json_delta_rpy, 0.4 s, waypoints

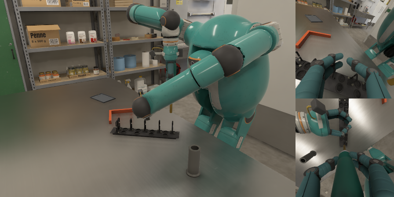R 374 65 1007, -3 1 -100, -61 -79 1, 23, tips 0 -21 144, 12 18 146, -12 22 146. L 439 -10 863, -53 -71 -47, -85 48 23, 8, tips 0 13 146, 12 -12 147, -12 -12 146. Base. Camera 889 732 1259, -48 -80 -36, -85 52 -2

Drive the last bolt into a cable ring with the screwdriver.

{"right": {"position": {"x": -12.7, "y": 30.2, "z": 9.2}, "rotation": {"roll": -2.2, "pitch": -0.8, "yaw": 11.3}, "grip": 0.07, "thumb": {"thumb_x": 0.0, "thumb_y": 24.9, "thumb_z": -11.1}, "index": {"index_x": 0.0, "index_y": -18.4, "index_z": -7.3}, "middle": {"middle_x": 0.0, "middle_y": -23.9, "middle_z": -9.9}}, "left": {"position": {"x": -0.2, "y": 0.2, "z": -0.1}, "grip": 0.07, "thumb": {"thumb_x": 0.0, "thumb_y": 0.1, "thumb_z": 0.0}, "index": {"index_x": 0.0, "index_y": -0.1, "index_z": 0.3}, "middle": {"middle_x": 0.0, "middle_y": -0.6, "middle_z": 0.8}}, "base": {"forward": 0.0, "left": 0.1, "turn_left": 0.0}}
